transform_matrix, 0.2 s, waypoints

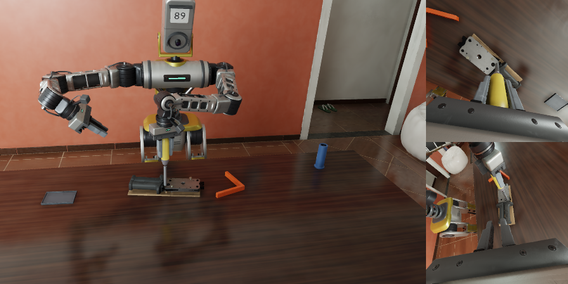R 424 -303 273, -12 74 -66, 97 -4 -23, 16. L 445 -85 183, -2 -1 -100, 33 -95 1, 31. Base. Camera 1651 -191 823, -87 21 -44, 21 98 5
right matrix: 0.196 0.973 -0.120 0.424 0.672 -0.045 0.739 -0.303 0.714 -0.225 -0.663 0.273; gripper: 0.016
left matrix: 0.945 0.326 -0.016 0.445 0.326 -0.945 -0.011 -0.085 -0.019 0.006 -1.000 0.183; gripper: 0.031
base: 0.000 0.000 0.000

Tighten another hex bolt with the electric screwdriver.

right matrix: 0.205 0.972 -0.115 0.425 0.672 -0.054 0.739 -0.303 0.712 -0.229 -0.664 0.273
left matrix: 0.945 0.327 -0.010 0.445 0.327 -0.945 -0.008 -0.085 -0.012 0.005 -1.000 0.175; gripper: 0.021
